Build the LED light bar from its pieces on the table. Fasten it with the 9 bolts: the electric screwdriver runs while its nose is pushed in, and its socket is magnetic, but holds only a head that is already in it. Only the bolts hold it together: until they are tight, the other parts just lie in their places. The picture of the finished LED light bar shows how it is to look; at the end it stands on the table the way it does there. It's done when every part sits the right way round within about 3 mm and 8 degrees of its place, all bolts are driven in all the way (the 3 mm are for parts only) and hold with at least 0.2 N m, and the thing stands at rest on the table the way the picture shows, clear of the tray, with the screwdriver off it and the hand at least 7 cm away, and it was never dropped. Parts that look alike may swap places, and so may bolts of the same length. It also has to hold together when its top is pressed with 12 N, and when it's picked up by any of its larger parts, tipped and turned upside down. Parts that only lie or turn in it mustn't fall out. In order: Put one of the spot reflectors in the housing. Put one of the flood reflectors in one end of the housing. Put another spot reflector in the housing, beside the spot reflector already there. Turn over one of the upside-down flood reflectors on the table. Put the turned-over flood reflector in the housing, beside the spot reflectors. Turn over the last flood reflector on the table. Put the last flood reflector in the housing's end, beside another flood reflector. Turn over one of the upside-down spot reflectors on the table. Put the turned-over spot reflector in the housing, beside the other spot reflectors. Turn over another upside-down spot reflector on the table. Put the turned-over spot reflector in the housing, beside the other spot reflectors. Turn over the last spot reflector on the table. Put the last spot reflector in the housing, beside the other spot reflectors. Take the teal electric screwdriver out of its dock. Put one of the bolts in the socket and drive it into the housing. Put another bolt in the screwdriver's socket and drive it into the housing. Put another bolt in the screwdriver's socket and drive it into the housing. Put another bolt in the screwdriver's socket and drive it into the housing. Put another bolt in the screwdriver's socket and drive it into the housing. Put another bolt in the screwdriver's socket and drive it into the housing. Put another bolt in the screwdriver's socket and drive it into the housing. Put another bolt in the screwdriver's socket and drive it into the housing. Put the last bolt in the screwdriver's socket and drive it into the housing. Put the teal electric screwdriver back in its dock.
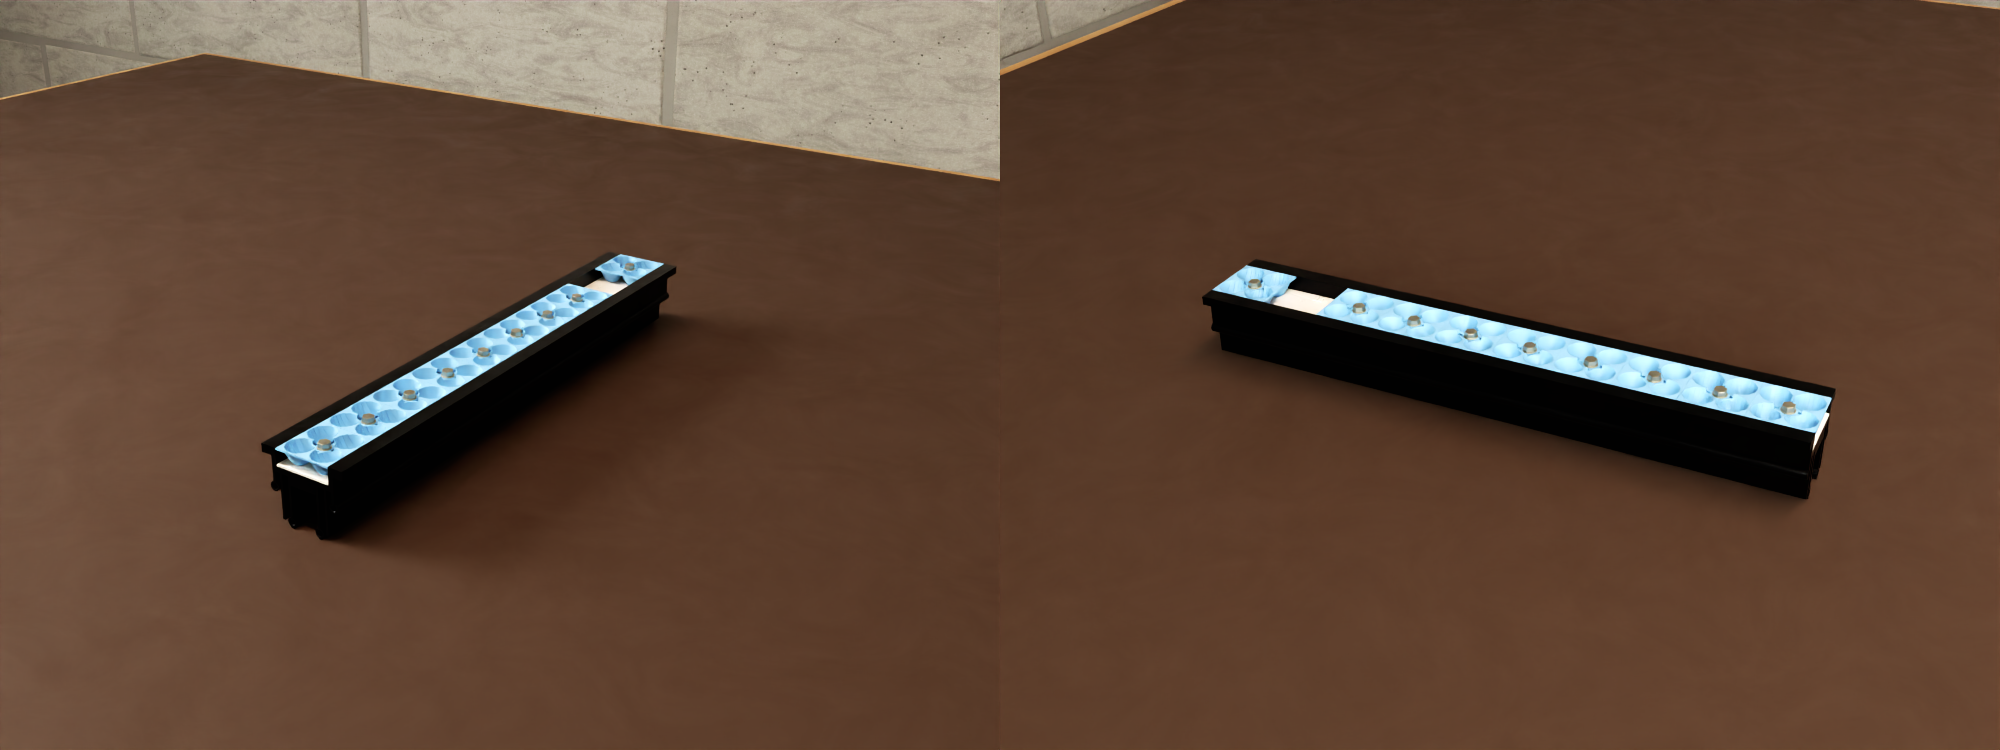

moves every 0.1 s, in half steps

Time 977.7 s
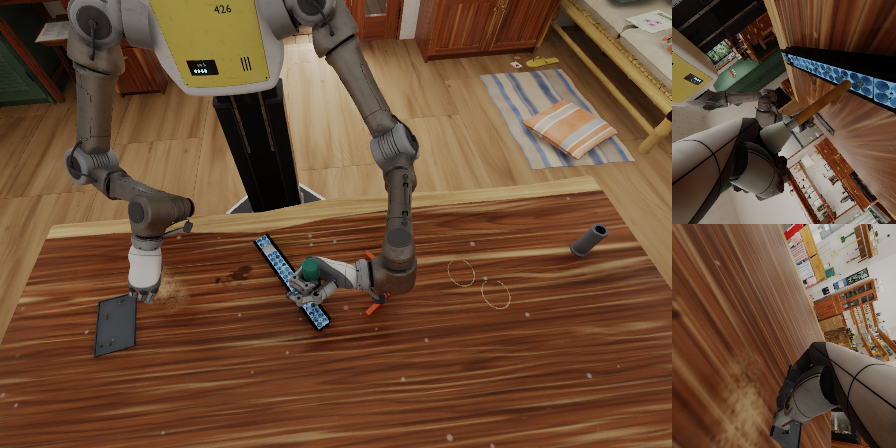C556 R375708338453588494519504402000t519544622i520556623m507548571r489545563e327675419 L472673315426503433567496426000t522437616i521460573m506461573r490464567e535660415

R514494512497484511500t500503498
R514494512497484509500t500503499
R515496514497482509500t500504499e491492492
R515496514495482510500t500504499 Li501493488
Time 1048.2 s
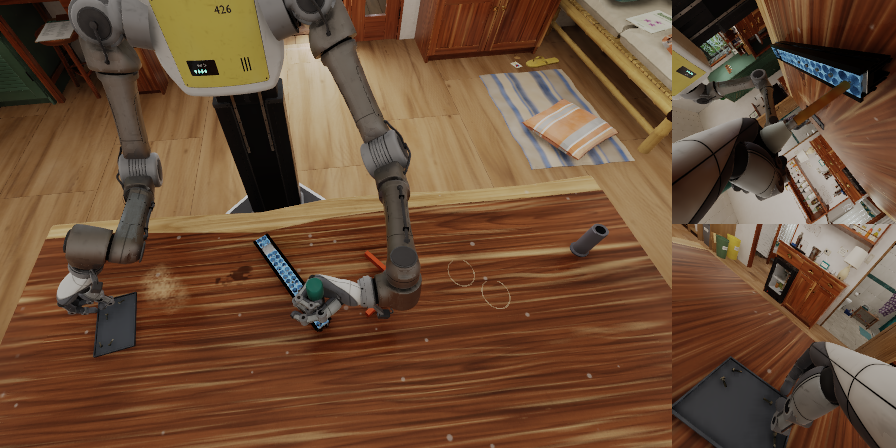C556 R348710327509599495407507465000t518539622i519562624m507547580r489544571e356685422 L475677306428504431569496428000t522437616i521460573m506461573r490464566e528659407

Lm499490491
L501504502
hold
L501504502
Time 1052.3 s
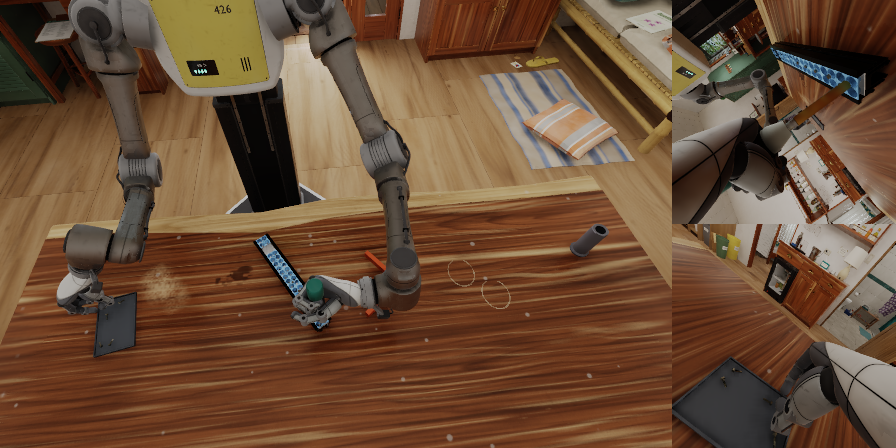C556 R348710327509599495407507465000t518539622i519562624m507547580r489544571e356685422 L475677306428504431569497428000t522436616i521460573m506461573r490464566e528659407

hold
hold
Lm500490491
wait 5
Lr500492493
hold
hold
hold
L501498502
L503494503i501494488
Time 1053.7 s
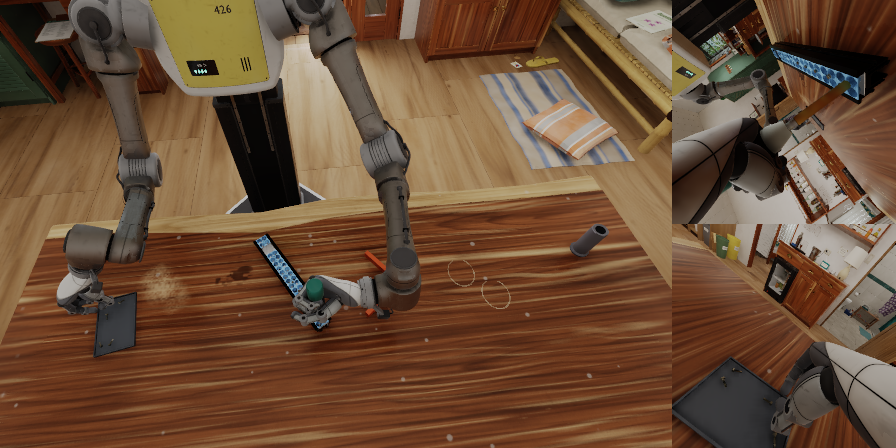C556 R348710327509599495407507465000t518539622i519562624m507547580r489544571e356685422 L475677306428504431569496428000t522436616i521460573m506461573r490464566e528659407

L503492503
L504494499501500504500m499490491
L509494489509500510500
L517496480517500514500
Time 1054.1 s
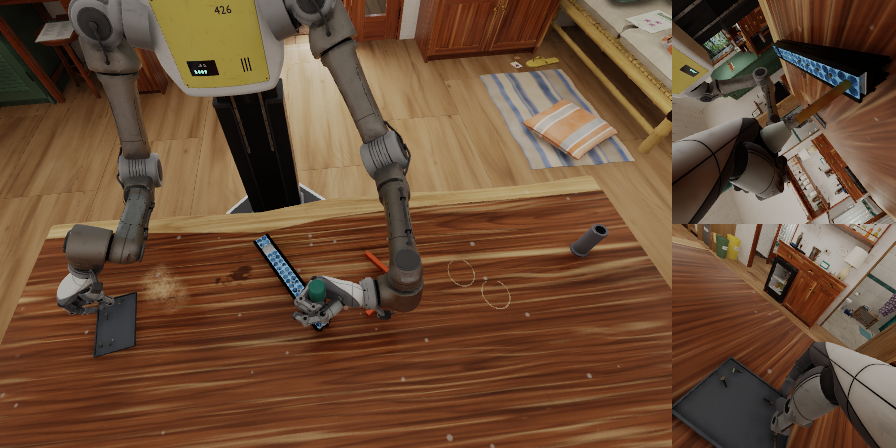C556 R348710327509599495407507465000t518539622i519562624m507547580r489544571e356685422 L476677305428503431570501428000t522436616i522460573m506461573r490464566e527658406

L519500475522500516500
L519502475524500517500r499492493
L519506475526500517500
L520504477523500514500e457420417
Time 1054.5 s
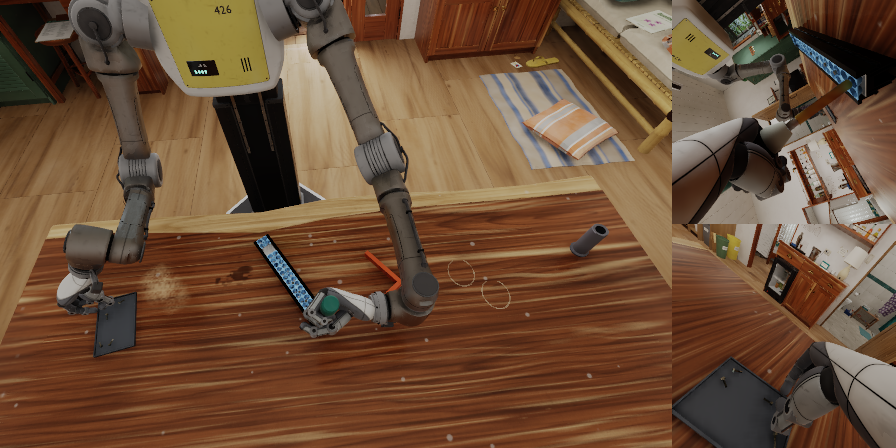C556 R348710327509599495407507465000t518539622i519562624m507547580r489544571e356685422 L481678299428505431568522430000t522436616i522460573m505461573r490464566e523650396

L510502486516500510500e448430428
L496500499509502503500m500490491
L490500507i500493488
hold
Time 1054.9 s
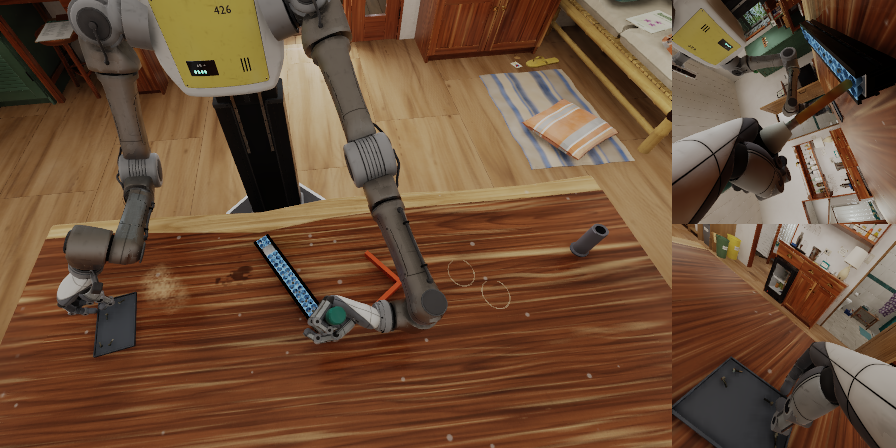C556 R348711327509599495407507465000t518539622i519562624m507547580r489544571e356685422 L482679297427506432566531431000t522437616i522460573m506461573r490463566e516641387

hold
L497496505
hold
hold
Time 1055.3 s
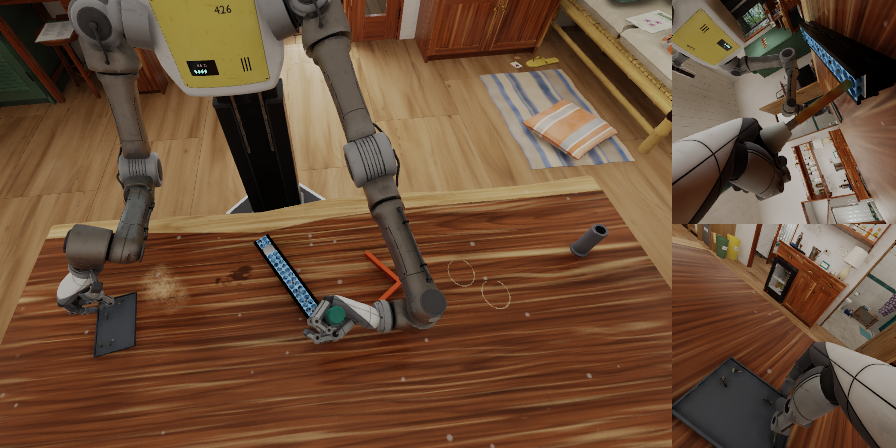C556 R348710327509599495407507465000t518539622i519562624m507547580r489544571e356685422 L482679297427506432566530431000t522437616i521460573m506461573r490463566e516641386

hold
Lm501490491
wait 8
Lm500489492
hold
hold
hold
hold
Lr499492492
Lm499490491
hold
hold
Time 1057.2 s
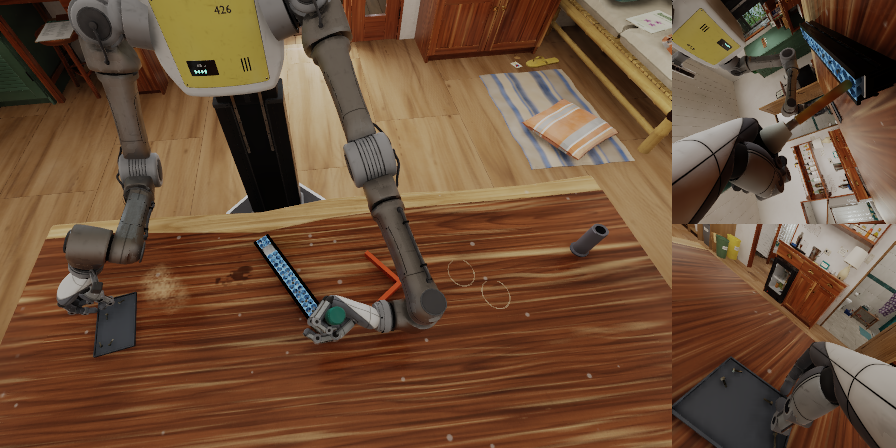C556 R348710327509599495407507465000t518539622i519562624m507547580r489544571e356685422 L482679297427507432566530431000t522436616i521460573m506461573r490464566e516641386

hold
Li501493489
Lm500490491
hold
Lr499492493
hold
hold
Lm501490491
hold
Li500493489
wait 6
Lm500490492
Lr500492493
hold
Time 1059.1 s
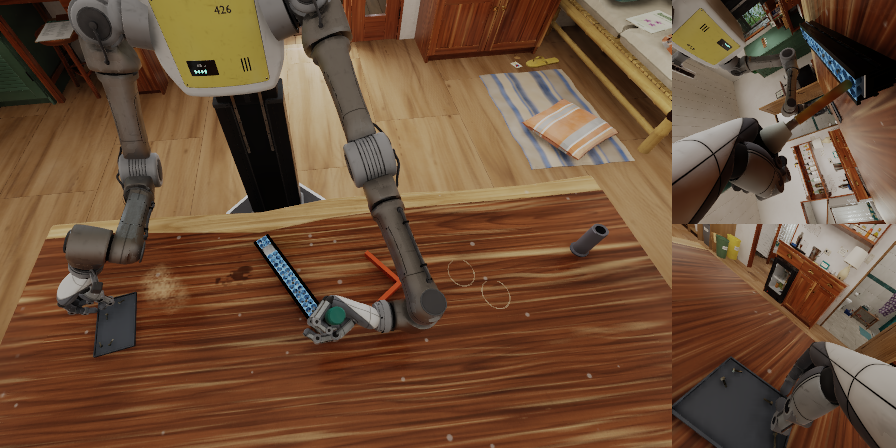C556 R348710327509599495407507465000t518539622i519562624m507547580r489544571e356685422 L482679297427507432566530432000t522436616i521460573m505461573r490463566e516641386

hold
hold
hold
hold
hold
hold
Lm499490491
hold
Lr499492493
hold
Li501493489m500490491
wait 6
Lm501490491
hold
hold
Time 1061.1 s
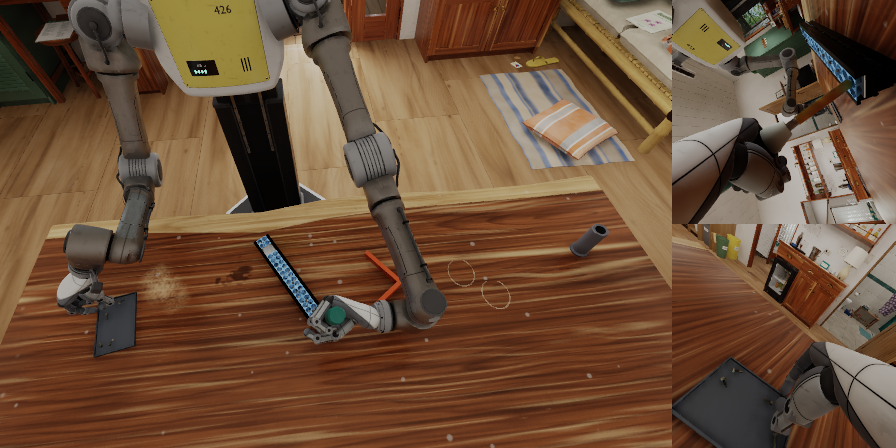C556 R348710327509599495407507465000t518539622i519562624m507547580r489544571e356685422 L482679297427507432566530432000t522436616i522460573m506461573r490463566e516641386

hold
hold
hold
hold
Lm500490491
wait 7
Lr499492492
hold
Lm499490491
hold
hold
hold
hold
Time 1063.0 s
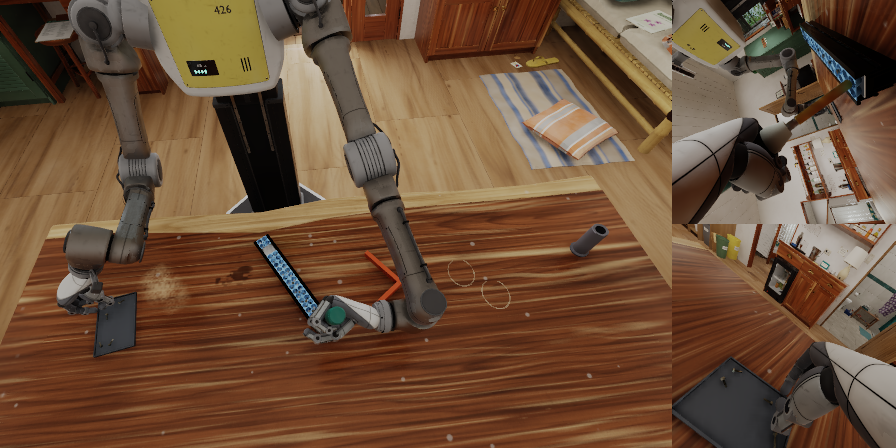C556 R348710327509599495407507465000t518539622i519562624m507547580r489544571e356685422 L482679297427507432566530431000t522436616i522460573m505461573r490464566e516641386

hold
Lm500490492
Li500493488
hold
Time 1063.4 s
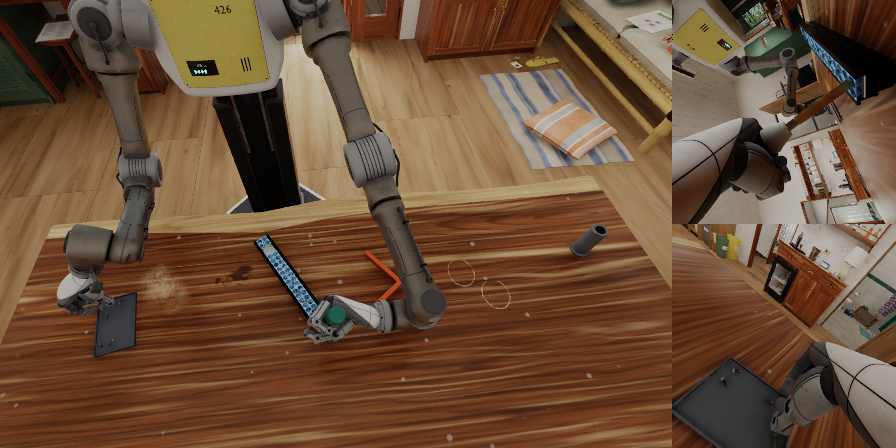C556 R348710327509599495407507465000t518539622i519562624m507547580r489544571e356685422 L482679297427507432566530432000t522436616i522460573m506461573r490464566e516641386

Lr500492493
Lm501490491
hold
hold
hold
hold
hold
Lr499492493
hold
hold
hold
Lm500490491
hold
hold
hold
hold
hold
Lm499490492
hold
hold
hold
hold
Lm500490491
hold
Li501493489
hold
Lm501490491
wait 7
Lm500490491
hold
hold
hold
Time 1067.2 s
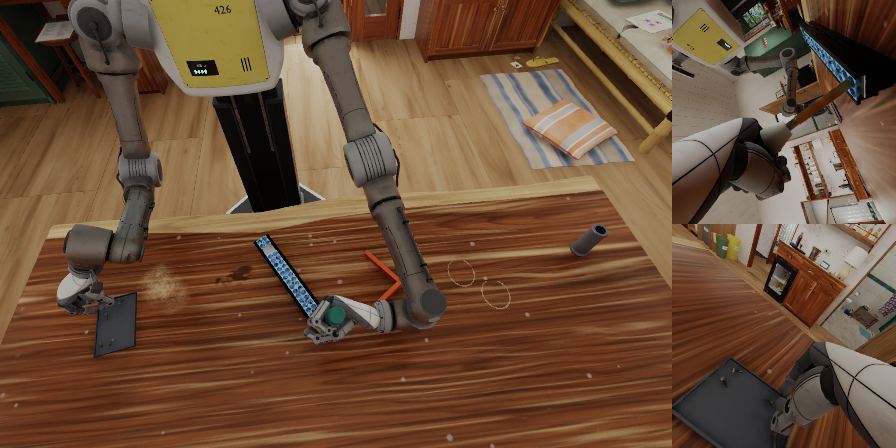C556 R348710327509599495407507465000t518539622i519562624m507547580r489544571e356685422 L482679297427507432566530431000t522436616i522460573m506461573r490463566e516641386

hold
hold
hold
hold
hold
Lm499490491
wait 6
Lm500490491
hold
hold
hold
Li500493488m501490492
hold
hold
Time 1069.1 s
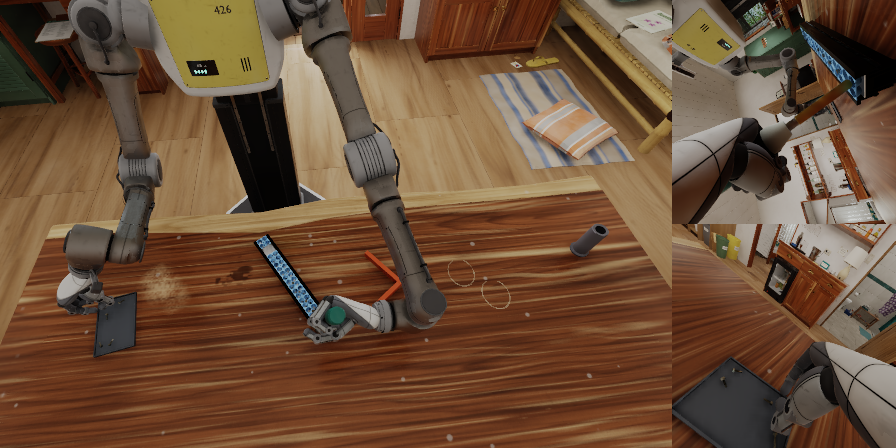C556 R348710327509599495407507465000t518539622i519562624m507547580r489544571e356685422 L482679297427507432566530432000t522436616i521460573m506461573r490463566e516641386

Lr499492492
hold
Lm500490491
hold
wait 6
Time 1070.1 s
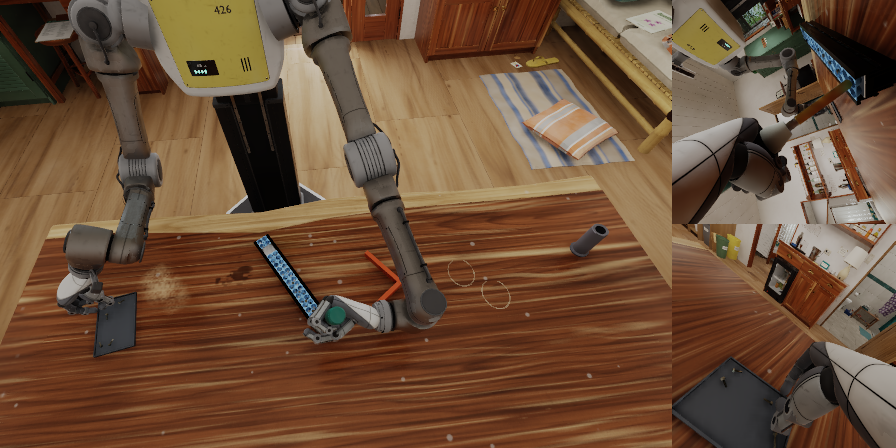C556 R348710327509599495407507465000t518539622i519562624m507547580r489544571e356685422 L482679297427507432566530431000t522436616i521460573m506461573r490464566e516641386

hold
hold
hold
Lr500492493
hold
hold
hold
Lm499490491
Lr499492493
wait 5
Li501493489m500490492
hold
hold
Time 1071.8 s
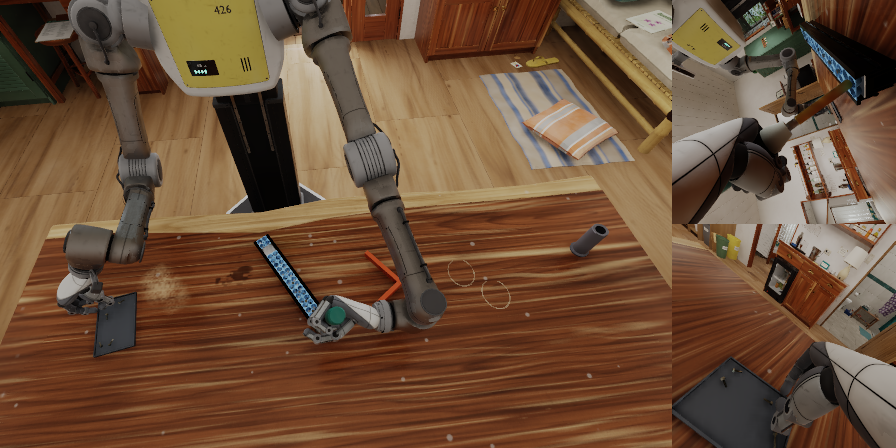C556 R348710327509599495407507465000t518539622i519562624m507547580r489544571e356685422 L482679297427507432566530432000t522436616i522460573m505461573r490463566e516641387

Lm501490491
hold
hold
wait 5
Lm500490491
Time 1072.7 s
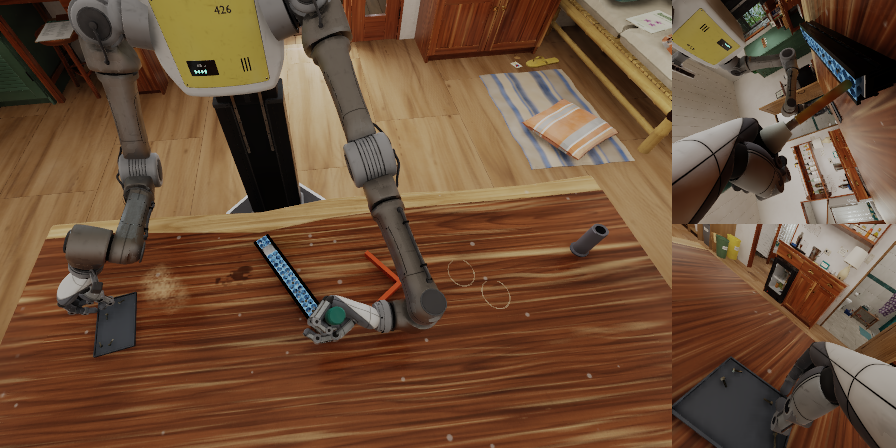C556 R348710327509599495407507465000t518539622i519562624m507547580r489544571e356685422 L482679297427507432566530431000t522436616i522460573m506461573r490463566e516641386

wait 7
Lm499490491
hold
hold
hold
hold
Lm500490491
hold
hold
hold
hold
Li500493488
L501498504504494501500
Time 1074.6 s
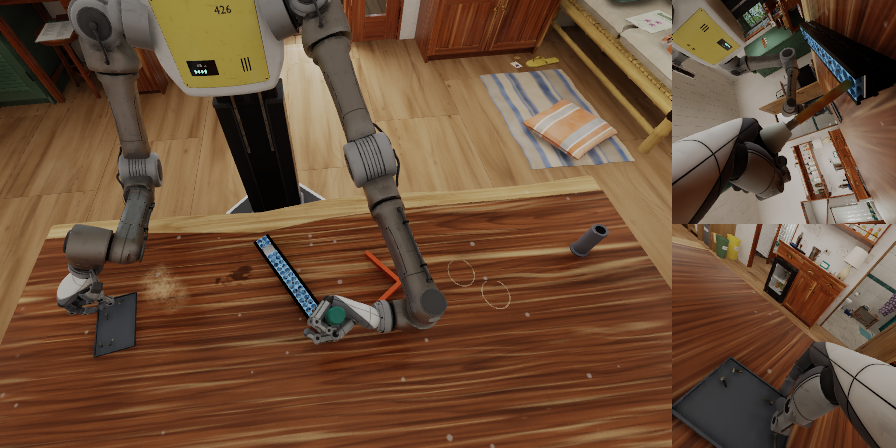C556 R348710327509599495407507465000t518539622i519562624m507547580r489544571e356685422 L482679297427507432566531432000t522436616i521460573m506461573r490463566e516641387

L508500498509488501500m501490491
L511502496511484503500
L513502494514484504500
L510500497511488503500
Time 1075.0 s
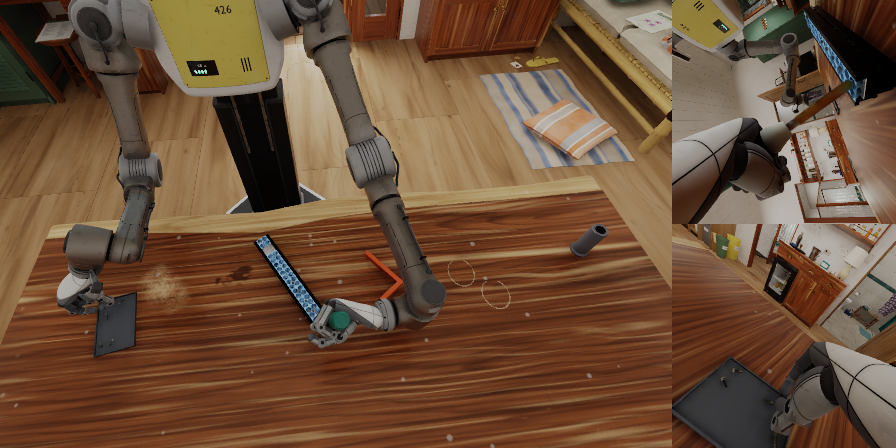C556 R348710327509599495407507465000t518539622i519562624m507547580r489544571e356685422 L484681295433511427572536440000t522436616i521460573m506461573r490463566e517649393

L504498501507494502500
L499492504
L497484505499498498500
L492476515493498492500
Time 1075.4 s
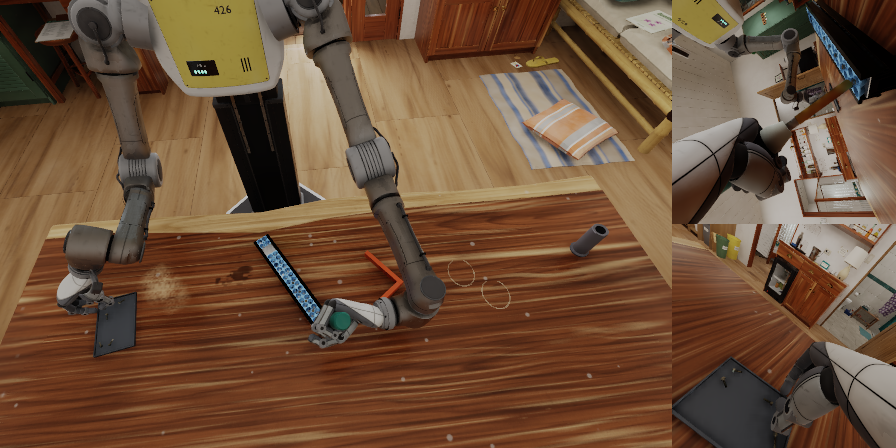C556 R348710327509599495407507465000t518539622i519562624m507547580r489544571e356685422 L485680295435512425573536442000t522436616i521460573m506461573r490463566e518652395

L488468527483498485500
L482466537474500479500e495552552
L481470540472500477500m500490492
L481478540472500477500
